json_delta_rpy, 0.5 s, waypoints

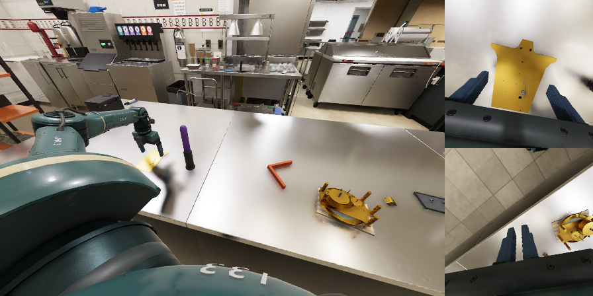R 439 -341 265, 0 0 -100, 0 100 0, 11. L 338 698 43, 0 0 -100, 36 -93 0, 102. Base. Head 38 38. Camera 97 53 527, 62 49 -62, 62 -79 0

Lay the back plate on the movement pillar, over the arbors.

{"right": {"position": {"x": 0.0, "y": 0.1, "z": 0.0}}, "left": {"position": {"x": -1.4, "y": 1.5, "z": -32.5}, "rotation": {"roll": 0.0, "pitch": 0.1, "yaw": 0.0}}, "base": {"forward": 0.1, "left": -0.2, "turn_left": 0.0}}
